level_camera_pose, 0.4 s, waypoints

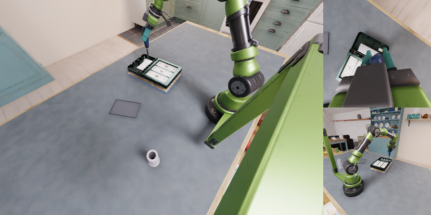R -102 339 719, -51 86 -2, -7 -2 100, 34. Camera 533, 0 84 55, 100 0 0
R475585430449586498493498600034

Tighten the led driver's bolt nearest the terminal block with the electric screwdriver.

R475587429449586498492498600000
